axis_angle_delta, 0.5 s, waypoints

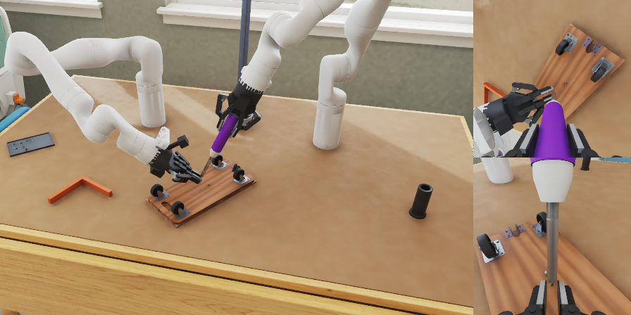R 435 -49 63, -26 72 -64, 94 34 0, 12. L 397 50 226, 16 -43 -89, 4 90 -43, 36. Camera 1430 303 868, -80 -18 -57, -22 98 0

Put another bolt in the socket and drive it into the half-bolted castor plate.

right position: 0.4 -1.4 1.3
left position: -0.6 0.1 0.9; rotation: 0.97 0.25 -0.03 1.0; gripper: 2.7
